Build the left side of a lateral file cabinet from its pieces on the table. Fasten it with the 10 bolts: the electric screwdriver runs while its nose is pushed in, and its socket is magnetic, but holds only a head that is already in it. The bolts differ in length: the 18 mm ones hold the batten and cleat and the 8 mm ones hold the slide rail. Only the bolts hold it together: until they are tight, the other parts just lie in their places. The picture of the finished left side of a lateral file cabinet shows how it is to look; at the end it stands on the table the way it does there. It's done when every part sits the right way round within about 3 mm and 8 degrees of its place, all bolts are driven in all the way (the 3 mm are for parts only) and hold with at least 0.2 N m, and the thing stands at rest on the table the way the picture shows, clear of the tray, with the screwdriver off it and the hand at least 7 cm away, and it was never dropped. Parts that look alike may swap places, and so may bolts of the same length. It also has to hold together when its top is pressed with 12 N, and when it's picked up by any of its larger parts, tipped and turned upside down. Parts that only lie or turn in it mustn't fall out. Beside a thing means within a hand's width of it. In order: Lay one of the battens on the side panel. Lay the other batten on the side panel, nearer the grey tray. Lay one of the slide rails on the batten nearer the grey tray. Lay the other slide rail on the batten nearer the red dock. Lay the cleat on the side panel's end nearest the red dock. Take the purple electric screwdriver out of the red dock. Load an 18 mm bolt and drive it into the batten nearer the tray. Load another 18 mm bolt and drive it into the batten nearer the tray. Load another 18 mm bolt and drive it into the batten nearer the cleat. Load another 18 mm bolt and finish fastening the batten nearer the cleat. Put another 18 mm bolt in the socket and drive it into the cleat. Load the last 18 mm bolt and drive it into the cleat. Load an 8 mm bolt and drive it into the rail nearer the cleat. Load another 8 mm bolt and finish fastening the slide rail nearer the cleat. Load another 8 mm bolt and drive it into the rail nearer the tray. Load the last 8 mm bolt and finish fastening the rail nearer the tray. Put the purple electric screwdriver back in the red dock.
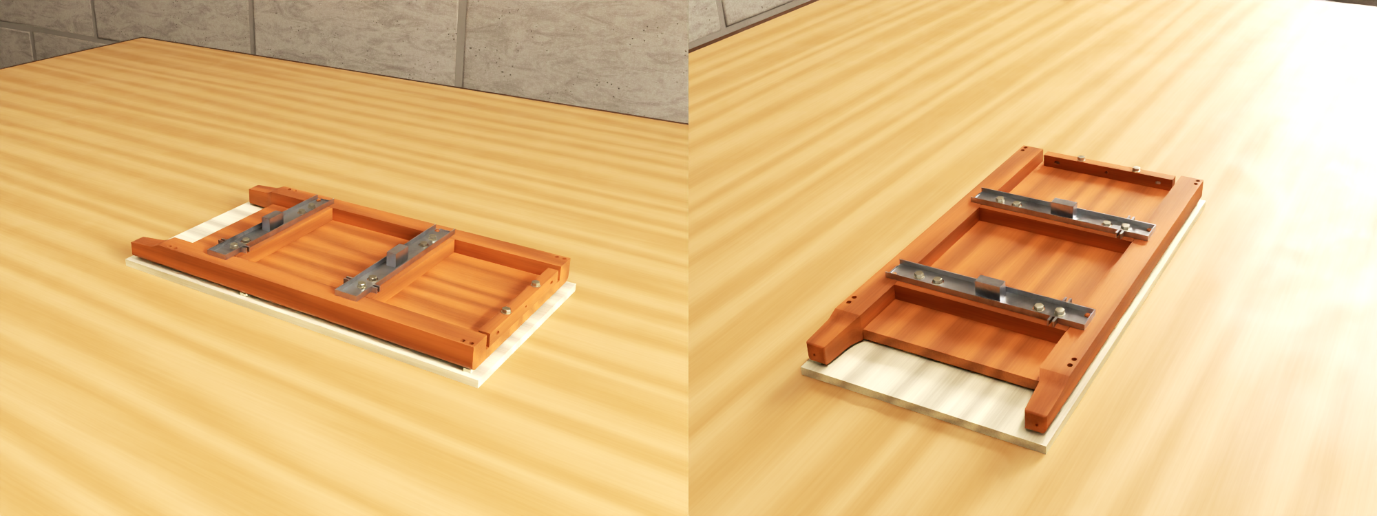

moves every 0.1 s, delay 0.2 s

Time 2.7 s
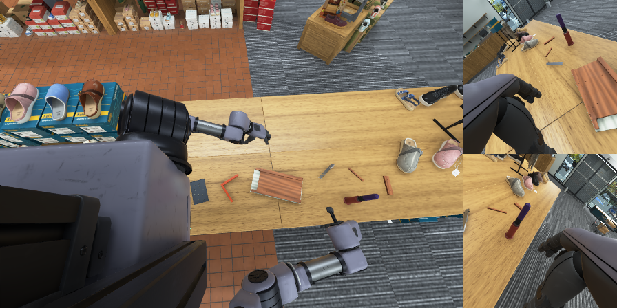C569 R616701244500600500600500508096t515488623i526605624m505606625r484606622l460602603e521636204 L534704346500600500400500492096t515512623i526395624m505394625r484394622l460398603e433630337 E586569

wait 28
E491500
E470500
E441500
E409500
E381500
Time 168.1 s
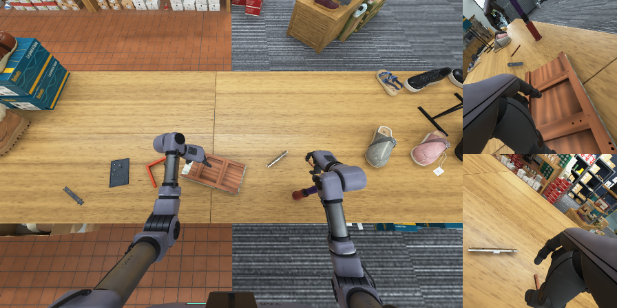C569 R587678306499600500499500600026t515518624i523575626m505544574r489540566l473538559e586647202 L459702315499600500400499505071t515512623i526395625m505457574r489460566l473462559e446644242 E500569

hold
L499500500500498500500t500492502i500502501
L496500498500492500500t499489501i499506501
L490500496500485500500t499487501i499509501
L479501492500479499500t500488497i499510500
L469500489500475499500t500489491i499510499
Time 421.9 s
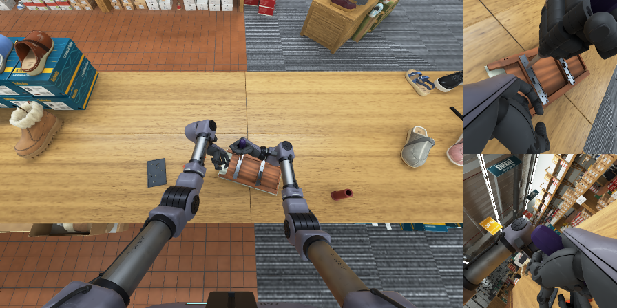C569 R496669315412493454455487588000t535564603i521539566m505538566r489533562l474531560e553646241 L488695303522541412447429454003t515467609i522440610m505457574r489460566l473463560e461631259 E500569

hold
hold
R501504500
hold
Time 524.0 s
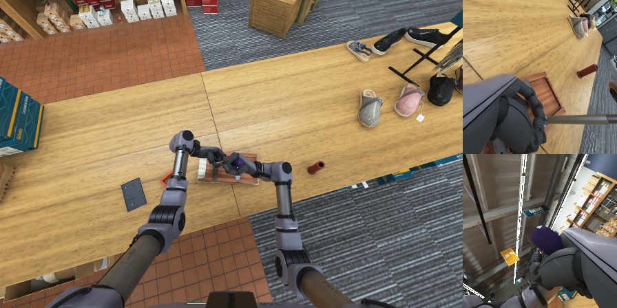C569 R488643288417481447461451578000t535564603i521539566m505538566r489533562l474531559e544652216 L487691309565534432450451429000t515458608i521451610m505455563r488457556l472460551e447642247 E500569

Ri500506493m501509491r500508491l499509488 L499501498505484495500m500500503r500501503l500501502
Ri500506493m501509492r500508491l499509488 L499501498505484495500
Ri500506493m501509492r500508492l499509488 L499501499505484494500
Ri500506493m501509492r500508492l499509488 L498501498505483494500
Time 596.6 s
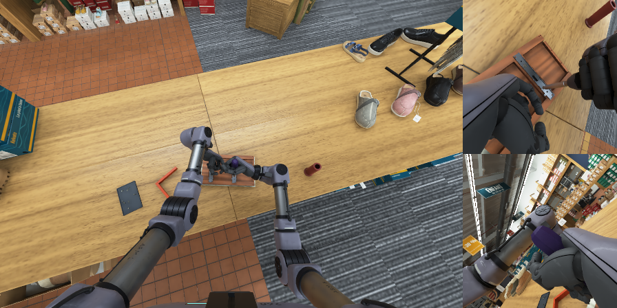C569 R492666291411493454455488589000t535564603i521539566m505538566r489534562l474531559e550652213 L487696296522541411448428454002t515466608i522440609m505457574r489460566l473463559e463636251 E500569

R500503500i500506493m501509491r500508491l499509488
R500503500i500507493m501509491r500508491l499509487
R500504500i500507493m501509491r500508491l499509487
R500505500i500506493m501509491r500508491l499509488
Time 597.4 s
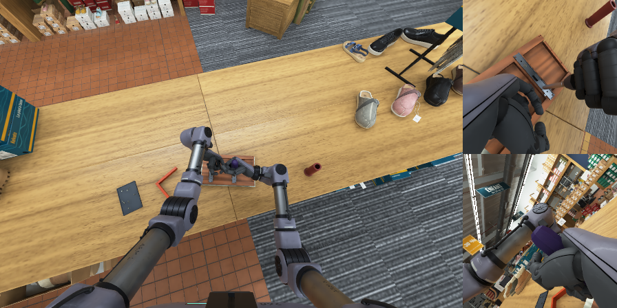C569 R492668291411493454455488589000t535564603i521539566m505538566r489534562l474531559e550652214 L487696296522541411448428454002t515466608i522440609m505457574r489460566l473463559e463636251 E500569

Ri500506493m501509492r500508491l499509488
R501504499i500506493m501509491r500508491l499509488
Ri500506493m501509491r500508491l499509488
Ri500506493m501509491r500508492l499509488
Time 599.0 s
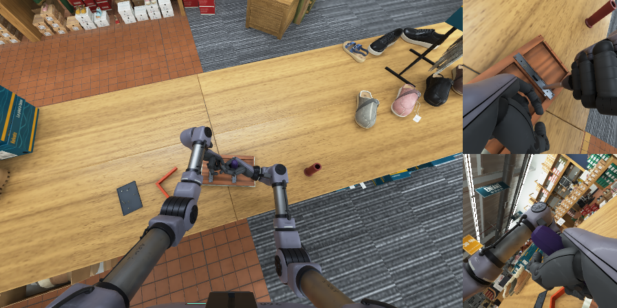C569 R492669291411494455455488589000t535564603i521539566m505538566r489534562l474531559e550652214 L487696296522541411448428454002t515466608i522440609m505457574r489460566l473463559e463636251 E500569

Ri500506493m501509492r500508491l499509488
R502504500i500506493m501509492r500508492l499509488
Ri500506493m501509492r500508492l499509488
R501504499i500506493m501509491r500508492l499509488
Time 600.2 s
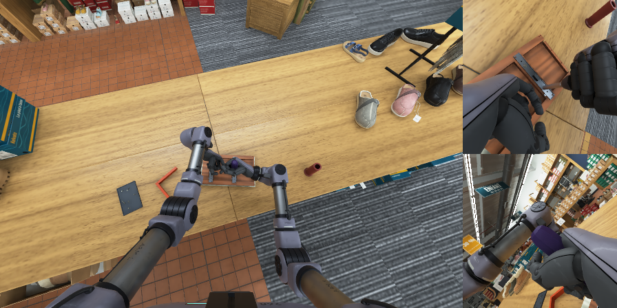C569 R492669291411494455456488589000t535564603i521539566m505538566r489534562l474531559e550652214 L487696296522541411448428454002t515466608i522440609m505457574r489460566l473463559e463636251 E500569

R502504500i500506493m501509491r500508491l499509488
Ri500506493m501509491r500508491l499509488
R501504500i500506493m501509491r500508492l499509488
R501505500i500506493m501509491r500508492l499509488
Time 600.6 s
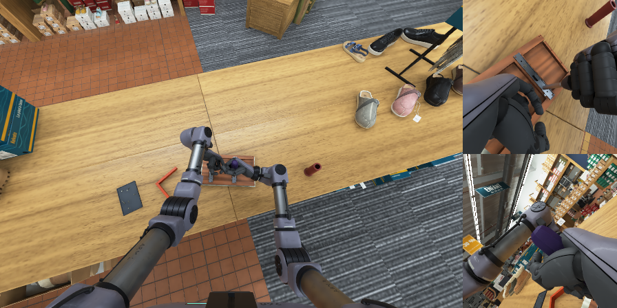C569 R492669291411494455456488589000t535564603i521539566m505538566r489534562l474531559e550652214 L487696296522541411448428454002t515466608i522440609m505457574r489460566l473463559e464636251 E500569

Ri500506493m501509492r500508492l499509488
R501504499i500506493m501509492r500508491l499509488
Ri500506493m501509492r500508491l499509488
Ri500506493m501509491r500508491l499509488
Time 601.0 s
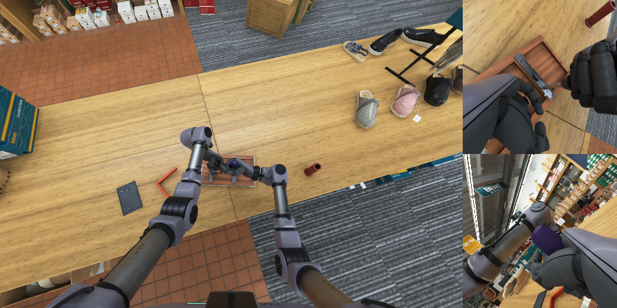C569 R492669291411494455456488589000t535564603i521539566m505538566r489534562l474531559e550652214 L487696296522541411448428454002t515466608i522440609m505457574r489460566l473463559e463636251 E500569

R501504500i500506493m501509491r500508492l499509488
Ri500506493m501509491r500508492l499509488
Ri500506493m501509491r500508492l499509488
R501504499i500506493m501509491r500508491l499509488
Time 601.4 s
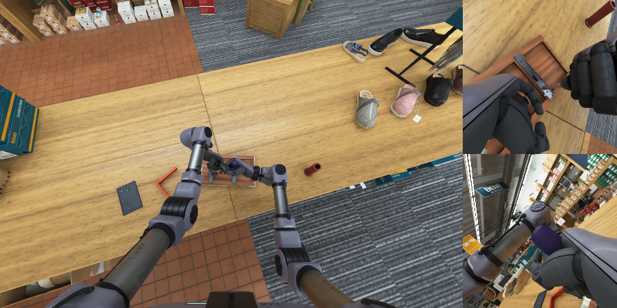C569 R492670291411494455456488589000t535564603i521539566m505538566r489534562l474531559e550652214 L487696296522541411448428454002t515466608i522440609m505457574r489460566l473463559e464636251 E500569

Ri500506493m501509491r500508491l499509488
Ri500506493m501509492r500508491l499509488
R501504500i500507493m501509492r500508492l499510489
Ri500506493m501509492r500508492l499510489
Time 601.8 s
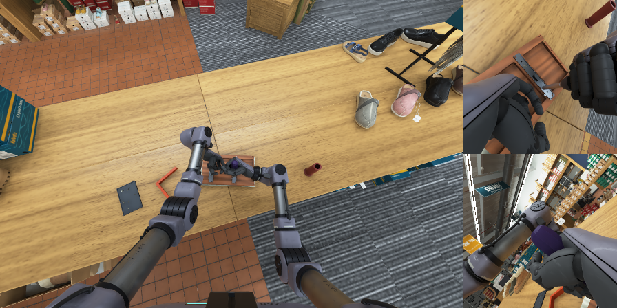C569 R492670291411494454455488589000t535564603i521539566m505538566r489533562l474531559e550652214 L487696296522541411448428454002t515466608i522440609m505457574r489460566l473463559e463636251 E500569

Ri500506493m501509492r500508492l499510489
Ri500506493m501509492r500508492l499509488
Ri500506493m501509492r500508492l499509488
Ri500506493m501509492r500508492l499509488
Ri500506493m501509491r500508492l499509488
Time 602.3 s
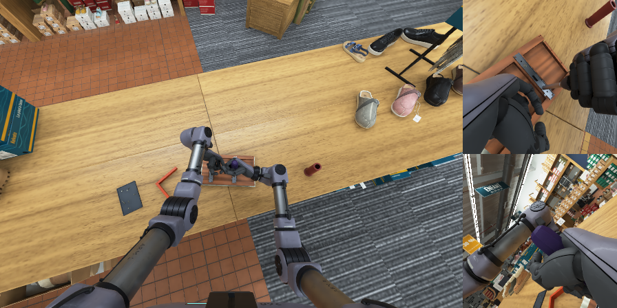C569 R492670291411494455456488589000t535564603i521539566m505538566r489534562l474531559e550652214 L487696296522541411448428454002t515466608i522440609m505457574r489460566l473463559e463636251 E500569

Ri500506493m501509491r500508492l499509488
Ri500506493m501509491r500508492l499509488
Ri500506493m501509491r500508491l499509488
Ri500506493m501509491r500508491l499509488
Ri500506493m501509492r500508491l499509488
Ri500506493m501509492r500508491l499509488
Ri500506493m501509492r500508491l499509488
Ri500506493m501509491r500508492l499509488
Ri500506493m501509491r500508492l499509488
Ri500506493m501509491r500508491l499509488
Ri500507493m501509491r500508491l499509488
Ri500507493m501509491r500508491l499509488
Ri500506493m501509491r500508491l499509488
Ri500506493m501509491r500508491l499509488
Ri500506493m501509491r500508491l499509488
Ri500506493m501509491r500508491l499509488
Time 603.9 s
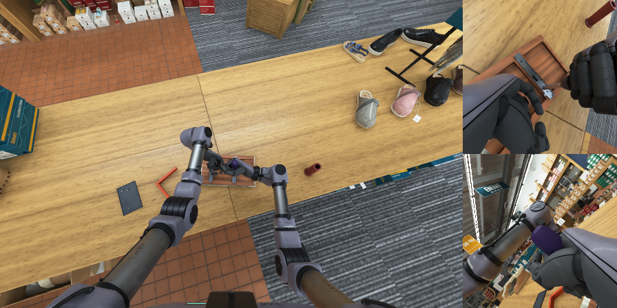C569 R492670291411494455456488589000t535564603i521539566m505538566r489534562l474531559e550652214 L487696296522541411448428454002t515466608i522440609m505457574r489460566l473463559e464636251 E500569

Ri500506493m501509491r500508491l499509488
Ri500506493m501509492r500508491l499509488
Ri500506493m501509492r500508492l499509488
Ri500506493m501509491r500508492l499509488
Ri500506493m501509491r500508491l499509488
Ri500506493m501509491r500508491l499509488
Ri500506493m501509491r500508491l499509488
Ri500506493m501509491r500508491l499509488
Ri500506493m501509491r500508491l499509488
Ri500506493m501509491r500508491l499509488
Ri500506493m501509491r500508491l499509488
Ri500506493m501509491r500508491l499509487
Ri500506493m501509491r500508491l499509487
Ri500506493m501509491r500508491l499509487
Ri500506493m501509492r500508492l499509488
Ri500506493m501509492r500508492l499509488
Ri500506493m501509492r500508492l499509488
Ri500506493m501509491r500508491l499509488
Ri500506493m501509491r500508491l499509488
Ri500506493m501509491r500508491l499509488
R501503499i500506493m501509491r500508491l499509488 L493498499
R501501499i500506493m501509491r500508491l499509488 L481496497501500501500t501497499i500503499m500500499r500500499l500500499
R503499497502500503500i500506493m501509492r500508492l499509488 L469496494504498502500t501495498i500505498m500500497r500500497l500500497
R508500493504500505500i500506493m501509492r500508492l499509488 L460498492508496502500t501494497i499506497
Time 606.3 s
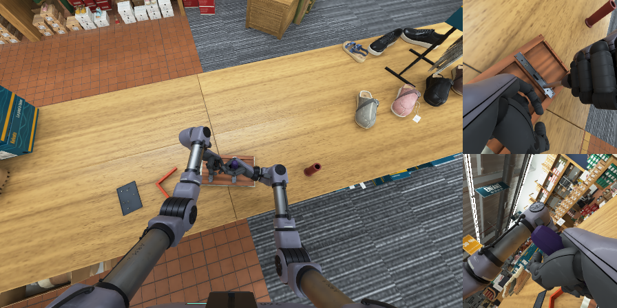C569 R492669291411494455456488589000t535564603i521539566m505538566r489534562l474531559e550652214 L485696296521541411448428454002t515466608i522440609m505457574r489460566l473463559e463636251 E500569

R511501490506499507500i500506493m501509492r500508492l499509488 L455500490511495503500t501495498m500500497r500500497l500500497
R513501488507499509500i500506493m501509491r500508491l499509488 L451502489511495504500t499503502i500497502m500500503r500500503l500500503
R515502488508500510500i500506493m501509491r500508491l499509488 L449503487511495505500i500496503l500500503
R514503488508500510500i500506493m501509491r500508491l499509488 L450504486512495505500
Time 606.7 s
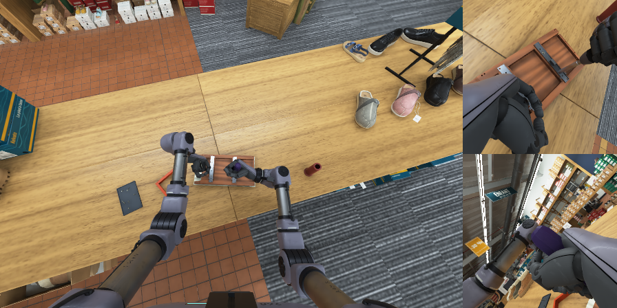C568 R492667293412490454456479587000t535564603i521539566m505538566r489534562l474531559e550651219 L465694298524554419455433442000t516460605i522446607m505457571r489460562l473463556e451643246 E500569

R513503489507500509500i500506493m501509491r500508492l499509488 L451504487512495505500r500500501
R513504489507500508500i500506493m501509491r500508492l499509488 L449504487512495506500
R510503491506500507500i500506493m501509492r500508492l499509488 L451504488512495506500
R508501493504500505500i500506493m501509492r500508491l499509488 L452505487512494506500
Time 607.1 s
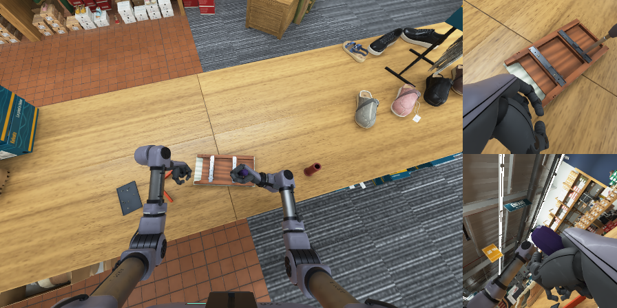C568 R498668288413484453460464584000t535564603i521539566m505538566r489534562l474531559e555651218 L443697293525569432465441427000t515465608i522442609m505457574r489460566l473463559e435649231 E500569

R505499496502499503500i500506493m501509492r500508492l499509488 L452506486511494506500
R502495498i500506493m501509491r500508492l499509488 L453506486511495506500
R500490500i500506493m501509491r500508492l499509488 L453506487512495507500
R500488500i500506493m501509491r500508491l499509488 L452506487512494507500
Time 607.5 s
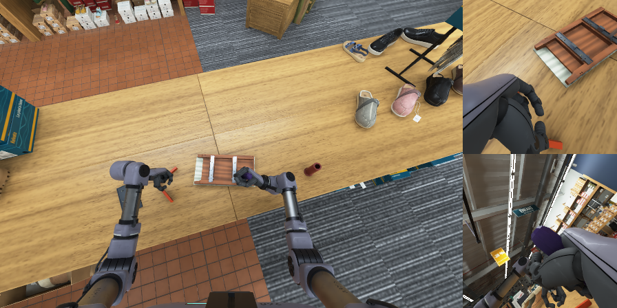C568 R501668285415481452463457582000t535564603i521539566m505538566r489534562l474531559e557651219 L422699288523582447476452415000t515465608i522442610m505457574r489460566l473463559e416647215 E500569

R497482502501500501500i500506493m501509492r500508491l499509488 L452507487512494507500
R492474505502499501500i500506493m501509492r500508491l499509488 L453507488512494507500
R486468508502499501500i500506493m501509492r500508492l499509488 L453508488511494508500
R480464510503498501500i500506493m501509491r500508492l499509488 L452511487511494508500
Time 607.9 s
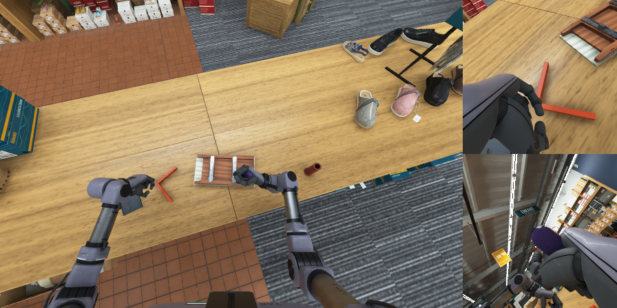C568 R500661286415481451463457582000t535564603i521539566m505538566r489534562l474531559e557652217 L401702283517592465488466407000t515465608i522442610m505457574r489460566l473463559e397637199 E500569

R480469510503498501500i500506493m501509491r500508492l499509488 L453512486511495508500
R484478508502499502500i500506493m501509491r500508492l499509488 L452512486511494509500
R491487505502499501500i500506493m501509491r500508492l499509488 L454513487511494510500
R496494503i500506493m501509491r500508491l499509488 L456514488511494510500
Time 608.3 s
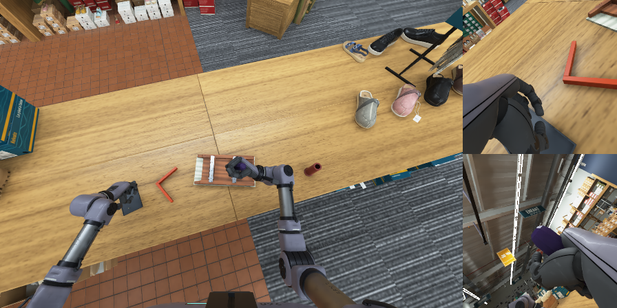C569 R496648284417481448461453579000t535564603i521539566m505538566r489534562l474531559e553652212 L383708272508598481499481402000t515465608i522442610m505457574r489460566l473463559e387626184 E500569

R499497502i500506493m501509492r500508491l499509488 L464514490508496507500
Ri500506493m501509492r500508491l499509488 L474513493504498504500
Ri500506493m501509492r500508492l499509488 L485509496
R500500500i500506493m501509491r500508492l499509488 L495505498
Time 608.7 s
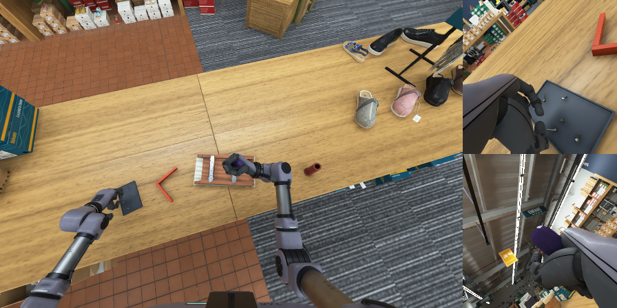C568 R491645291417481447461452579000t535564603i521539566m505538566r489534562l474531559e548651219 L363712274498600494507494400000t515465608i522442610m505457574r489460566l473463559e382621185 E500569

Ri500506493m501509491r500508492l499509488 L499502499
Ri500506493m501509491r500508492l499509488
Ri500506493m501509491r500508492l499509488
Ri500506493m501509492r500508491l499509488
Ri500506493m501509492r500508491l499509488
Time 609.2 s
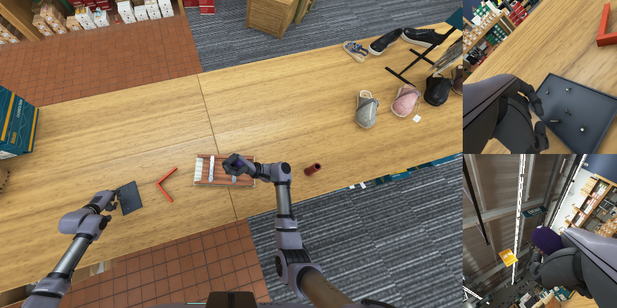C569 R494646285417481447461452579000t535564603i521539566m505538566r489534562l474531559e550652214 L363715267497600495507495400000t515465608i522442610m505457574r489460566l473463559e385623180 E500569

Ri500506493m501509492r500508491l499509488
Ri500506493m501509491r500508492l499509488
Ri500506493m501509491r500508492l499509488
Ri500506493m501509491r500508492l499509488
Ri500506493m501509491r500508492l499509488
Ri500506493m501509492r500508492l499509488
Ri500506493m501509492r500508492l499509488
Ri500506493m501509492r500508491l499509488
Ri500506493m501509491r500508491l499509488
Ri500506493m501509491r500508491l499509488
Ri500506493m501509491r500508492l499509488
Ri500506493m501509491r500508492l499509488
Ri500506493m501509491r500508492l499509488
Ri500506493m501509492r500508492l499509488
Ri500506493m501509492r500508492l499509488
Ri500506493m501509492r500508491l499509488
Ri500506493m501509491r500508491l499509488
Ri500506493m501509491r500508491l499509488
Ri500506493m501509491r500508492l499509488
Ri500506493m501509491r500508492l499509488
Ri500506493m501509492r500508492l499509488
Ri500506493m501509492r500508492l499509488
Ri500506493m501509492r500508492l499509488
Ri500506493m501509491r500508491l499509488
Ri500506493m501509491r500508491l499509488
Ri500506493m501509491r500508491l499509488
Ri500506493m501509491r500508492l499509488
Ri500506493m501509491r500508492l499509488
Ri500506493m501509492r500508492l499509488
Ri500506493m501509492r500508492l499509488
Ri500506493m501509492r500508492l499509488
Ri500506493m501509491r500508491l499509488
Ri500506493m501509491r500508491l499509488
Ri500506493m501509491r500508491l499509488
Ri500506493m501509491r500508492l499509488
Ri500506493m501509491r500508492l499509488
Ri500506493m501509492r500508492l499509488
Ri500506493m501509492r500508492l499509488
Ri500506493m501509492r500508492l499509488
Ri500506493m501509491r500508492l499509488
Ri500506493m501509491r500508491l499509488
Ri500506493m501509491r500508491l499509488
Ri500506493m501509491r500508491l499509488
Ri500506493m501509491r500508492l499509488
Ri500506493m501509492r500508492l499509488
Ri500506493m501509492r500508492l499509488 L500501500
Ri500506493m501509492r500508492l499509488 L501502500500502500500
Ri500506493m501509491r500508492l499509488 L503505501500506500500
Ri500506493m501509491r500508491l499509488 L504509501500509500500
Ri500506493m501509491r500508491l499509488 L505512501500510499500
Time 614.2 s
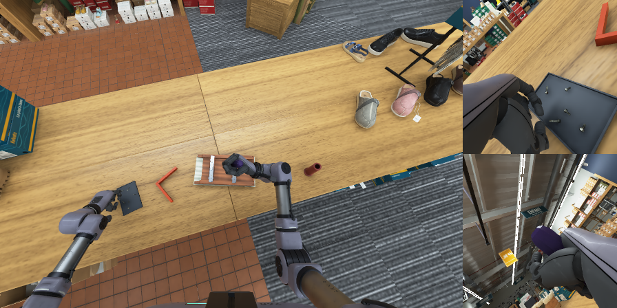C569 R494646285417481447461452579000t535564603i521539566m505538566r489534562l474531559e550652214 L363716267497600495505495400000t515465608i522442610m505457574r489460566l473463559e385623180 E500569

Ri500506493m501509491r500508491l499509488 L505512501500508499500
Ri500506493m501509491r500508492l499509488 L503511501500505500500
Ri500506493m501509492r500508492l499509488 L502507501
Ri500506493m501509492r500508492l499509488 L501504500
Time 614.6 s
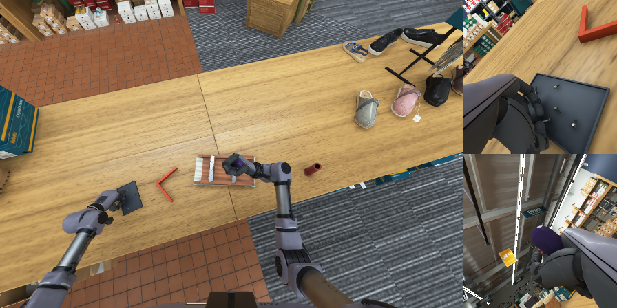C569 R494646285417481447461452579000t535564603i521539566m505538566r489534562l474531559e550652214 L365721268497600495492495400000t515465608i522442610m505457574r489460566l473463559e387626183 E500569

Ri500506493m501509492r500508492l499509488 Lt500500501
Ri500506493m501509491r500508492l499509488 Li500501500
Ri500506493m501509491r500508491l499509488 Lt500497501i499504500
Ri500506493m501509491r500508491l499509488
Ri500506493m501509491r500508491l499509488 Lt500497501i499505500
Ri500506493m501509491r500508492l499509488 Lt500498501i500504500
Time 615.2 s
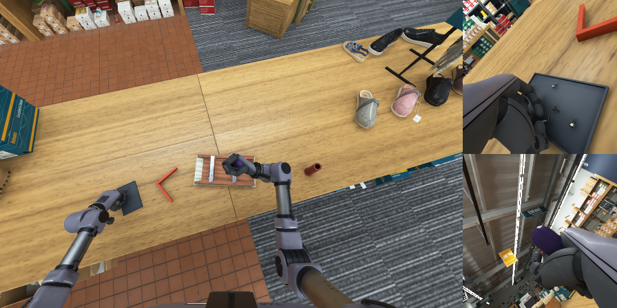C569 R494646285417481447461452579000t535564603i521539566m505538566r489534562l474531559e550652214 L365721268497600495491495401000t515464607i522444609m505457574r489460566l473463559e388627184 E500569

Ri500506493m501509492r500508492l499509488 Lt500497501i500503501
Ri500506493m501509492r500508492l499509488 L500501498t500501500i500499500
Ri500506493m501509492r500508492l499509488 L500500498t501499499i500502499m500500499r500500499l500500499
Ri500506493m501509491r500508492l499509488 L500498498t501497498i500504497m500500497r500500497l500500498
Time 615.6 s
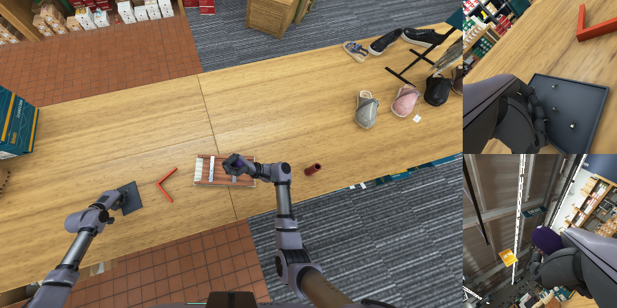C569 R494646285417481447461452579000t535564603i521539566m505538566r489534562l474531559e550652214 L365722268497600495491495401000t515461608i521449609m505457574r489460566l473463559e388627184 E500569

Ri500506493m501509491r500508491l499509488 L500494499t501495498i500506497l500500497
Ri500506493m501509491r500508491l499509488 L499490500t501494498m500500497r500500497
Ri500506493m501509491r500508491l499509489 L499492500m500500497r500500497l500500498
Ri500506493m501509491r500508492l499509489 Lm500500497l500500498
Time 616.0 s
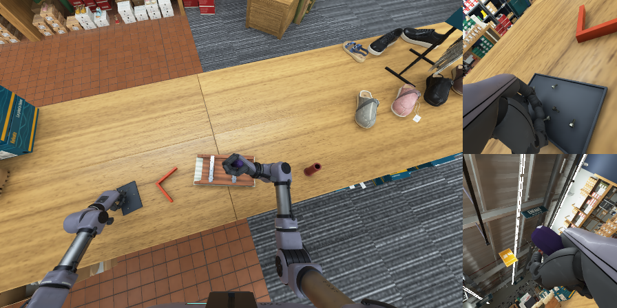C568 R491645291417481447461452579000t535564603i521539566m505538566r489534562l474531559e548651219 L363719273497600495491495401000t516461608i521449609m505457572r489460564l473463557e384625189 E500569

Ri500506493m501509491r500508492l499509488 Lm500500497r500500497l500500498
Ri500506493m501509491r500508492l499509488 Li500506496m500500497l500500498
Ri500506493m501509491r500508491l499509488 Lm500500497r500499497l500499498
Ri500506493m501509492r500508491l499509488 Lm500500497r500499497l500499498
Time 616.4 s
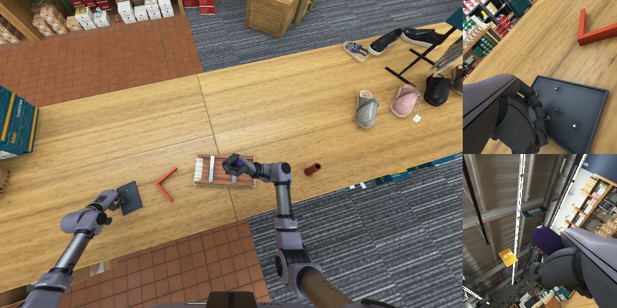C568 R491645291417481447461452579000t535564603i521539566m505538566r489534562l474531559e548651219 L363717273497600495491495401000t516460608i521449609m505457568r489460560l473463555e383623188 E500569

Ri500506493m501509492r501508491l499509488 Lm500500497l500499498
Ri500506493m501509491r500508492l499509488 L501500501m500499498r500499498
Ri500506493m501509491r500508492l499509488 L506495503499500499500m500499498l500499499
Ri500506493m501509491r500508492l499509488 L515487506499500498500m500499499r500498499
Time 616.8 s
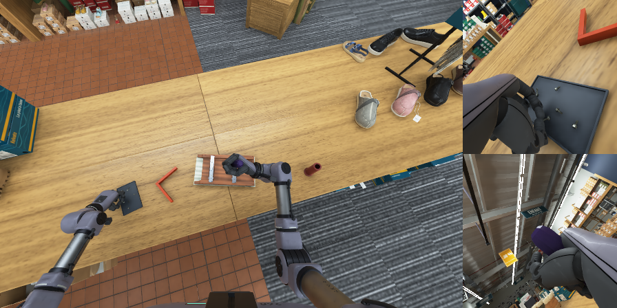C569 R494646285417481447461452579000t535564603i521539566m505538566r489534562l474531559e550652214 L365718268497600495491495401000t516460608i521449609m505456565r488459557l473462552e386624182 E500569

Ri500506493m501509491r501508491l499509488 L526483510499497493500l500499499
Ri500506493m501509491r501508491l499509488 L536484513498494487500l500499499
Ri500506493m501509491r501508491l499509488 L544486516497493483500
Ri500506493m501509491r501508491l499509488 L547487517497492481500
